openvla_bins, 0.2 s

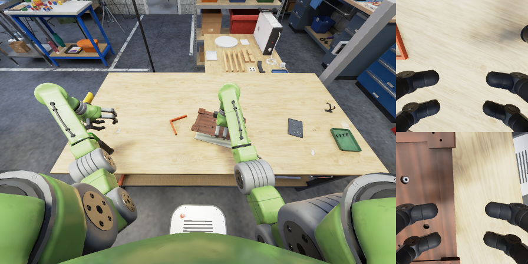R 127 -3 735, 3 58 82, -29 79 -55, 47, tips 19 -32 131, 18 32 131, -18 32 130, -18 -32 131. L -459 -47 722, 22 33 92, -92 37 9, 47, tips 18 32 130, 18 -31 130, -18 -32 130, -18 32 130. Base. Camera 811, 0 -54 -84

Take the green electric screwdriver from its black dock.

128 128 128 128 128 128 96 128 128 128 128 128 128 128 128 128 128 128 128 96 141 119 102 94 86 95 128 128 128 128 128 128 128 128 128 128 128 128 128 128 128
